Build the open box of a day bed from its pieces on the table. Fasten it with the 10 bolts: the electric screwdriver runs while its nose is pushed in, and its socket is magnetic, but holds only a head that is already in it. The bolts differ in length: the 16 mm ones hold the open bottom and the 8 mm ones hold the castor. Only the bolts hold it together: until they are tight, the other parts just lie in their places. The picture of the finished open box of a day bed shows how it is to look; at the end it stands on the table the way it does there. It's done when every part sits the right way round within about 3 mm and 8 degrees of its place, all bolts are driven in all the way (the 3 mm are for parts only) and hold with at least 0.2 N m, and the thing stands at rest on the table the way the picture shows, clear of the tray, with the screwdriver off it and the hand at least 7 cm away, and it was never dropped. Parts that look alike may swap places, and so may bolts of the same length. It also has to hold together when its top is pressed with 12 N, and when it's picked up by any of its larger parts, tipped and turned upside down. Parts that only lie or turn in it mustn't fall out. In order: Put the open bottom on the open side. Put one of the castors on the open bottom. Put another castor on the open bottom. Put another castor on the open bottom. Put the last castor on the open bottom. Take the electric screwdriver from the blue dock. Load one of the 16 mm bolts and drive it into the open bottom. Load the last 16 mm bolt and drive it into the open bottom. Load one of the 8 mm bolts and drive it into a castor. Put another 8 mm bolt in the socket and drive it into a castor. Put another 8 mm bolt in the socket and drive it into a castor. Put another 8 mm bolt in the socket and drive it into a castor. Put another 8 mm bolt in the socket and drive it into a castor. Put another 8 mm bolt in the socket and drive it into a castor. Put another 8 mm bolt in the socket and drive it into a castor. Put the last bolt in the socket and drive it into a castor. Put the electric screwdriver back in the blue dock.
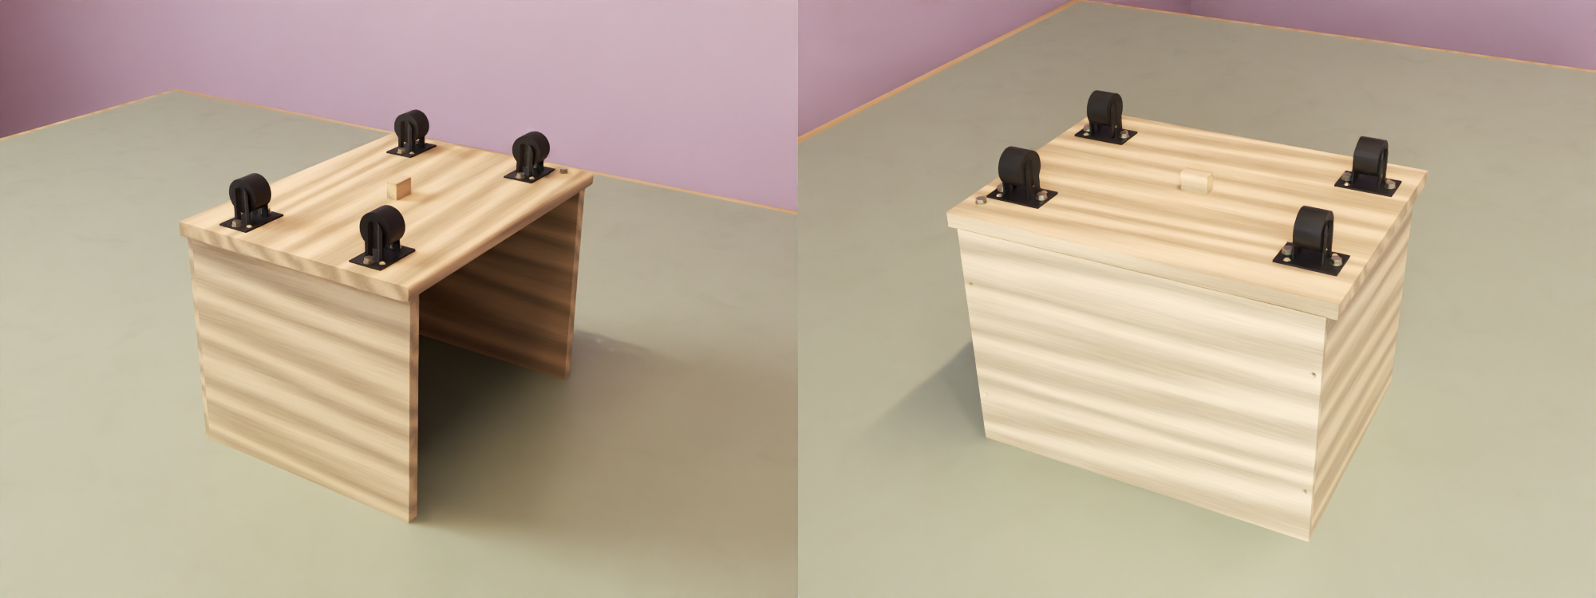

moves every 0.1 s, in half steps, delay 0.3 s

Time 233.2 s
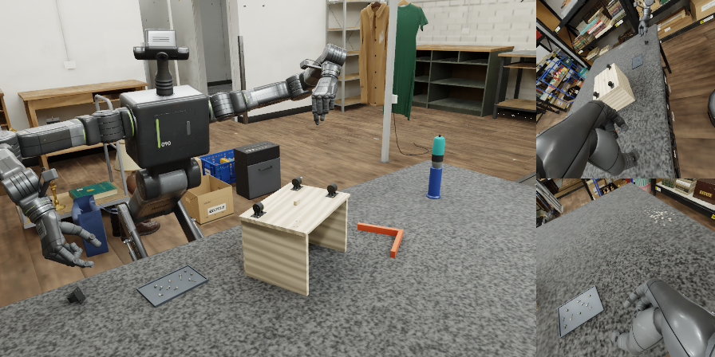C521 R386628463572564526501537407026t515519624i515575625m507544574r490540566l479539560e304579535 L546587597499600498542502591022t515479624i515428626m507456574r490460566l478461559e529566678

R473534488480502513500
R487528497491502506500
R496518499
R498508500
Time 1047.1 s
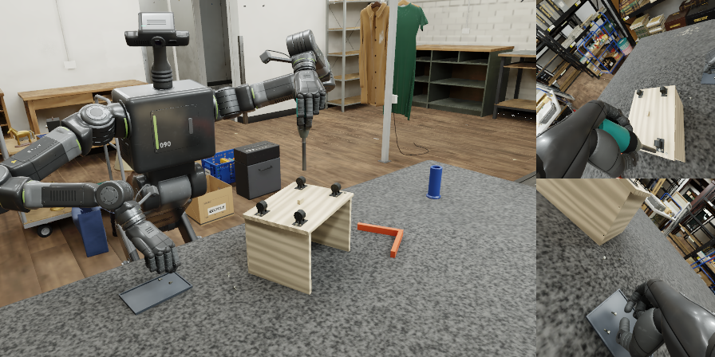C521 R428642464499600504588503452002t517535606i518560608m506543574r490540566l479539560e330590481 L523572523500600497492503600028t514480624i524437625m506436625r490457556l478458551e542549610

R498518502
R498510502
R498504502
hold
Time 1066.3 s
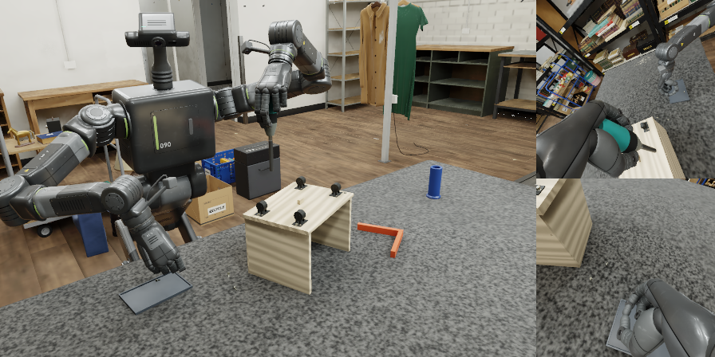C521 R437636466512579560552546428000t518539606i520552608m506544566r490542559l478541554e343596477 L502565502500600498539502592028t515479624i524436625m507436625r490457556l478458551e535544585

R516474507553548519500 L449482466498526500500
R516472507552548521500 L452482468500528500500
R518474506553548525500 L451482466500528500500
R518472506553548527500 L451482466500528498500
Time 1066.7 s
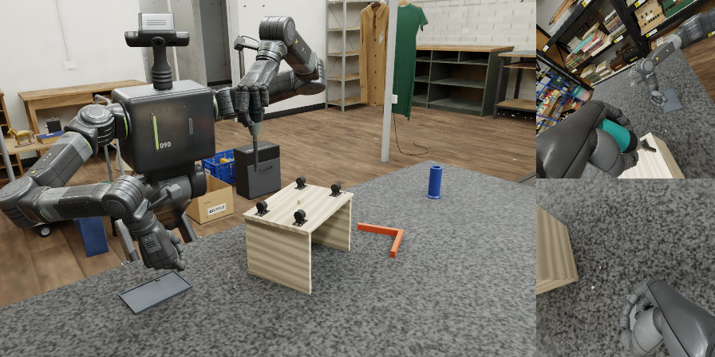C521 R440630467529556578522575438000t518539606i520552608m506544566r490542559l478541554e350596475 L493562493500600498555502584028t515479624i524436625m507436625r490457556l478458551e530543574

R518472508554548529500 L450482468500526498500
R517470511552548531500 L450482468500526500500
R517470513553546533500 L451482466500526500500
R519470512553542533500 L456488469500526500500e442488454
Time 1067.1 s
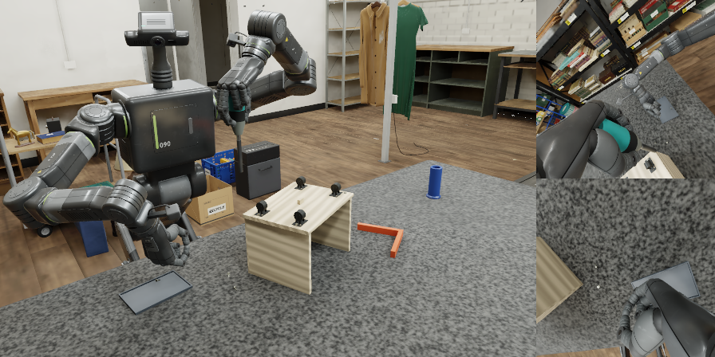C521 R445624469548533581492594466000t518539606i520552608m506544566r490542559l478541554e357596473 L484559485500600499570501572028t515479624i524436625m507436625r490457556l478458551e522541564

R521470512553542533500e530502497 L461494472500524500500
R521468512551540536500 L466496475498520500500
R520470514554538539500 L468502476500520500500
R523460511554536539500 L473500481498514498500e458490477
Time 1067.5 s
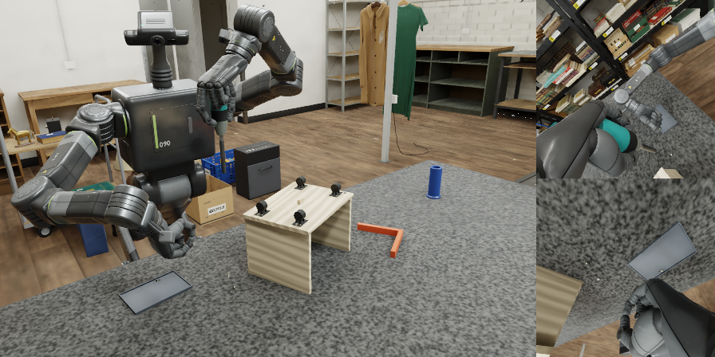C521 R450617470566518573467594506000t518539606i520552608m506544566r490542559l478541554e362595473 L475557477499600499581501559028t515479624i524436625m507436625r490457556l478458551e511539554

R522464514556534539500e527500500 L484510493500508498500
R522466516554530539500 L496520501e501510496
R523458513554528539500 L499514504
R524470515556526541500 L501524504
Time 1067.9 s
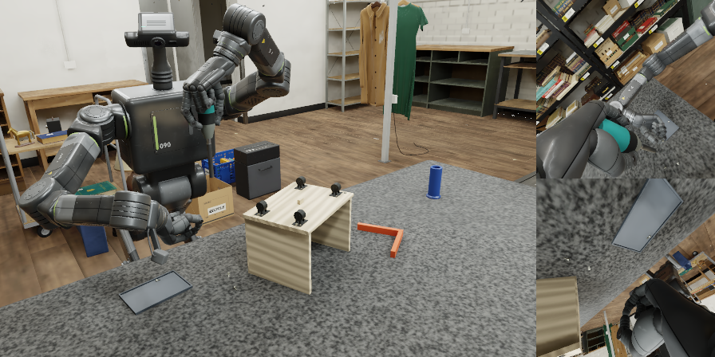C521 R455611471579513560452574547000t518539606i520552608m506544566r490542559l478541554e367596472 L469558471499600499587501549028t515479624i524436625m507436625r490457556l478458551e502539547

R527466510556524541500 L502512502
R527466510556520541500 L501508504500502500500
R525466513556516539500 L499506504
R521466512546512531500 L501504504
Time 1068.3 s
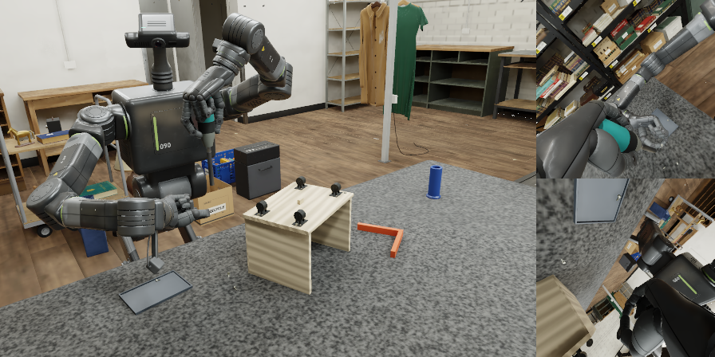C521 R460604472586515550449537577000t518539606i520552608m506544566r490542559l478541554e371596472 L469563471500600499587501549028t515479624i524436625m507436625r490457556l478458551e503541547

R514468507531508520500
R505476505514504509500
Ri500497497
hold
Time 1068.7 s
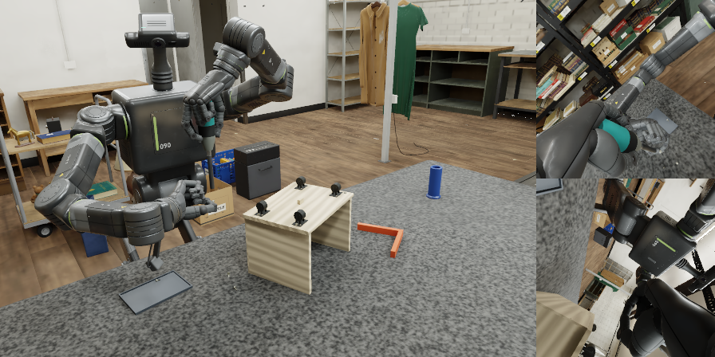C521 R465598473586519547453497588000t518539606i520552608m506544566r490542559l478541554e375597472 L469564471500600499588501548028t515479624i524436625m507436625r490457556l478458551e504542547

hold
Rt500502500i501497498
hold
hold
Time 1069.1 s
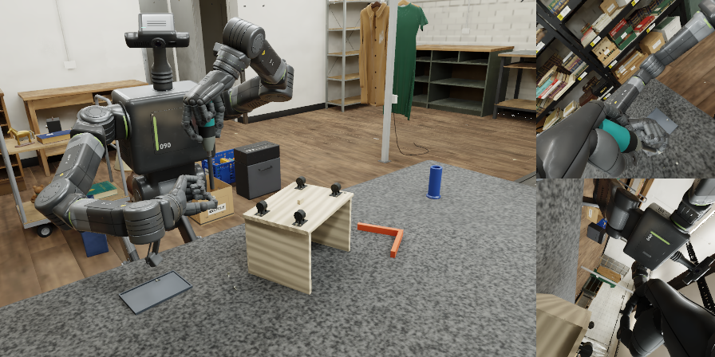C521 R466596473586520546454492589000t518539606i519552607m506544566r490542559l478541554e375597472 L469564471500600499588501548028t515479624i524436625m507436625r490457556l478458551e504542547

hold
hold
hold
Lm499514494
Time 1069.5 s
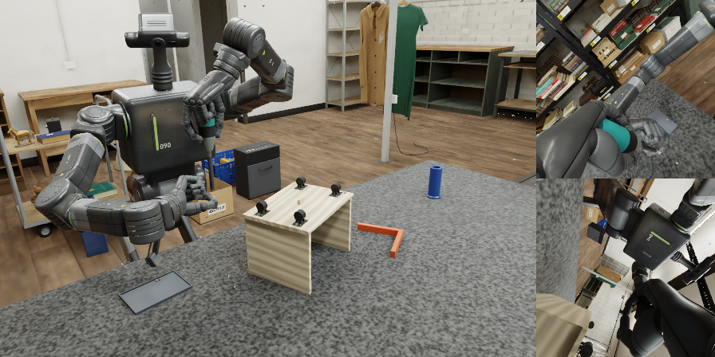C521 R466596473586519546454493589000t518539606i520552607m506544566r490542559l478541554e375597472 L469564471500600499588501548028t515479624i524436625m507436625r490457556l478458551e504542547

hold
hold
Lt501476493
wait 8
Rt499502499 L499500504
L498506502
L498512502
L500510500
L500506502
hold
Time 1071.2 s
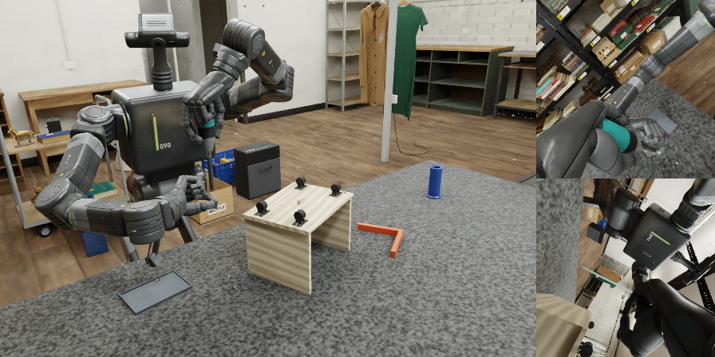C521 R466596473586519546454493589000t518539606i520552608m506544566r490542559l478541554e375597472 L469565471500600499588501548028t515479624i524436625m506436625r490457556l478458551e504543547

hold
hold
Rt500502499
hold
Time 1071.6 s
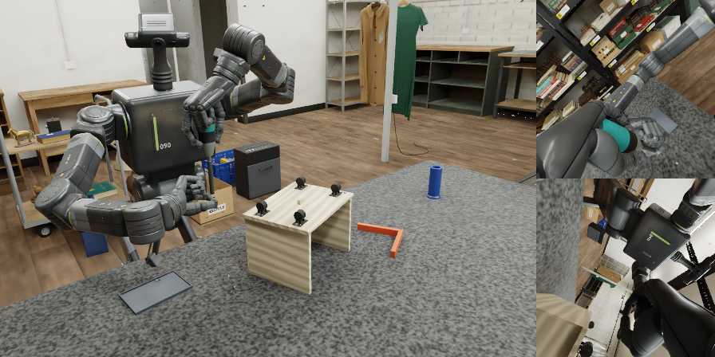C521 R466597473586519546454493589000t518539606i520552608m506544566r490542559l478541554e375597472 L469567470500600499588501548028t515479624i524436625m506436625r490457556l478458551e505544547

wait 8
Rt501506497i501493495 L499496506
Rt502511494i502489492 L500496510
Rt502513492i503486490m500501498r500501498l500500498 L503498514
Rl500501498 L505498515
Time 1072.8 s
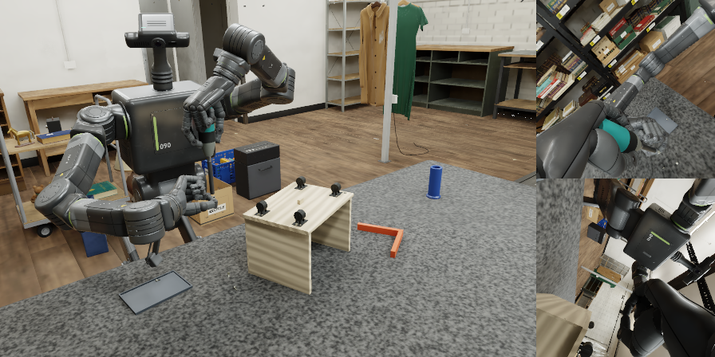C521 R466596473586519546454493589000t518539606i520552608m506544566r490542559l478541554e375597472 L469567470500600499588501548028t515479624i524436625m506436625r490457556l478458551e505544547

Rt502514492m500501498r500501498l500501498 L505500511
R500496502m500501498 L502500508
Rr500500499 L499502504
L498502502
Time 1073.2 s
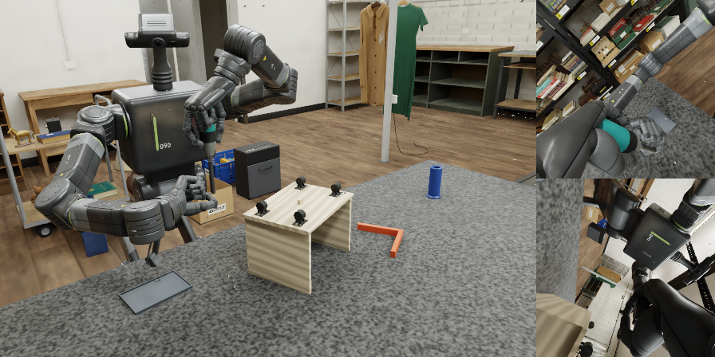C521 R466596473586519546454493589000t518539606i519552608m506545565r490543557l478541552e375597472 L470568472500600499588501548028t515479624i524436625m506436625r490457556l478458551e507545548

L500502502
Rl500500499 L500500502
L500500502
L500500502
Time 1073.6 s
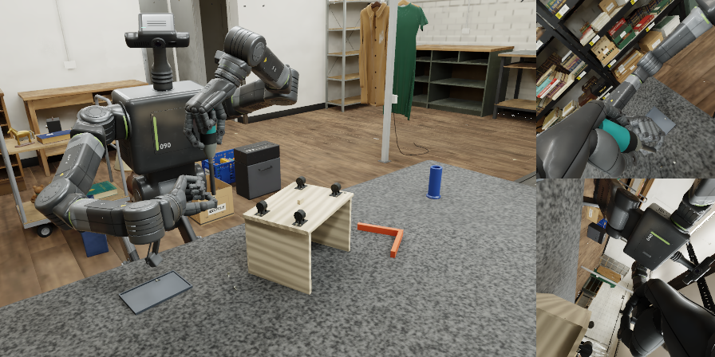C521 R466596472586519546454493589000t518540606i519552608m506545563r490543556l478542552e375597472 L470569472500600499588501548028t515479624i524436625m506436625r490457556l478458551e507545548

L498502502
L498502502
L501496504
L501494504
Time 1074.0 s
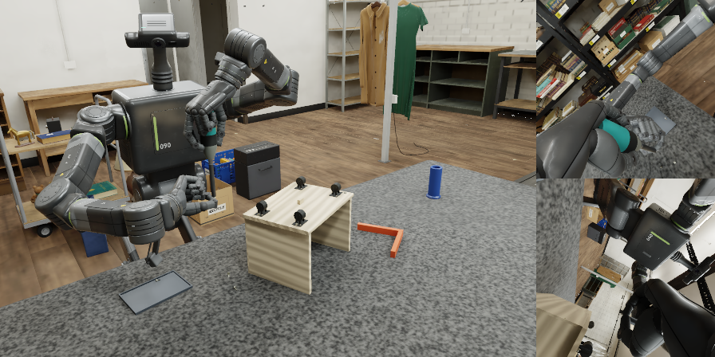C521 R466596472586519546454493589000t518540606i519552608m506545563r490543556l478542551e376597472 L470570472500600499588501548028t515479624i524436625m506436625r490457556l478458551e507546548

hold
hold
hold
hold
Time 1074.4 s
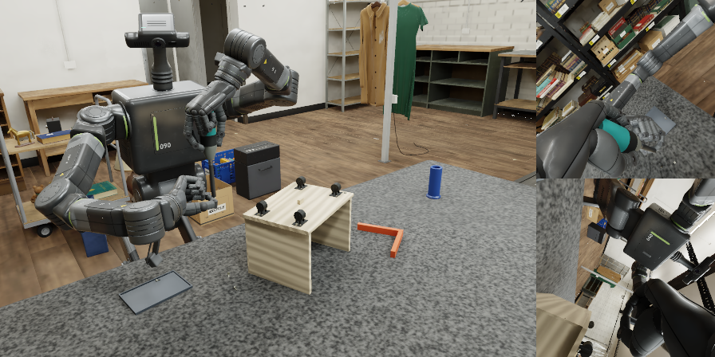C521 R466596472586519546454493589000t518540606i519552608m506545563r490543556l478542551e376597472 L470570472500600499588501548028t515479624i524437625m506436625r490457556l478458551e507546548

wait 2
L501498506
L501498506500496500500
L501498504500484500500
L501498504500474500500t500476494
L501496504500468500500
L502496502500466500500
L502496502500466500500t501476493
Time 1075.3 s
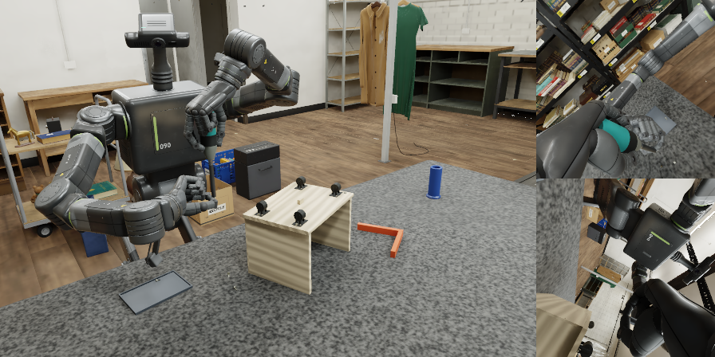C521 R466596472586519546454493589000t518540606i519552608m506545563r490543556l478542551e376597472 L470570472500600499586501551028t515479624i524436625m506436625r490457556l478458551e508546548

L502496502500466500500
L501496504498466500500
Rt501513492 L501494504498466500500
L500494502500468500500e505480513
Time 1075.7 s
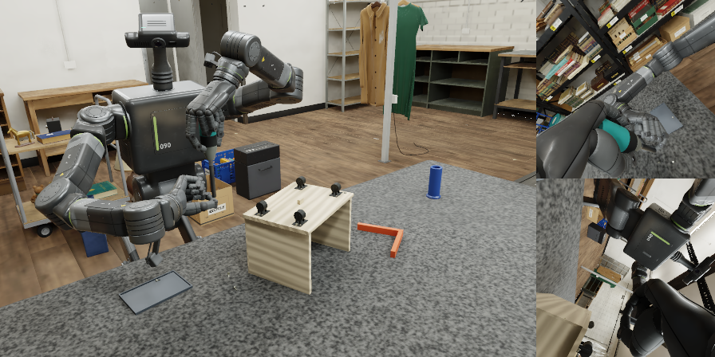C521 R466596472586519546454493589000t518540606i519552608m506545563r490543556l478542551e376597472 L470570473500600499573500569028t514479624i524436625m506436625r490457556l478458551e511545551

Rt501511493i503488491e502500500 L500496502500474500500
Rt501510494i503489492l501500501 L498496502500492498500e498492502
Rm500499501e502512498 L501502504500510498500
Rt501511493i503488491 L500492502e496498499
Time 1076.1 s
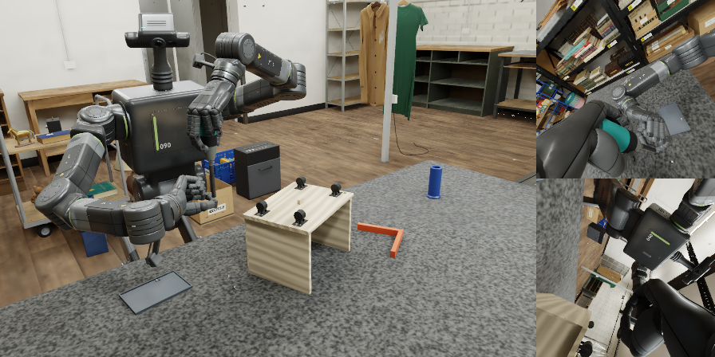C521 R466596472586519546454493589000t518540606i519552608m506545563r490543556l478542551e376596472 L469570475500600499556501583028t515479624i524436625m506436625r490457556l478458551e514543554

Rt501512493
Ri503487490
Rt501513492
Ri503486489m500501499
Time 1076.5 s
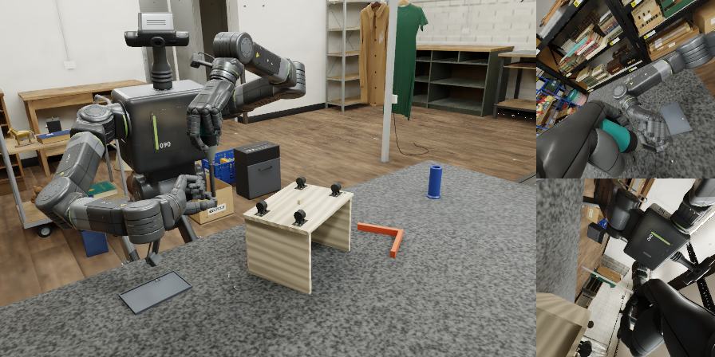C521 R466597473586520546454493589000t518540606i519552608m506545564r490543556l478542551e376597472 L469571475500600499556500583028t515479624i524436625m506436625r490457556l478458551e513543554

hold
L502496502
Rl500500499 L500494502
hold
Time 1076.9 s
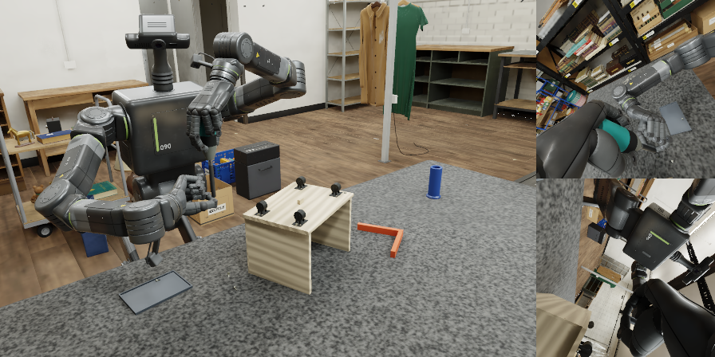C521 R466596473586519546454493589000t518540606i519552608m506545564r490543556l478542551e375598472 L469570475501600499556500583028t515479624i524436625m506436625r490457556l478458551e513542554

hold
L501494504
hold
hold
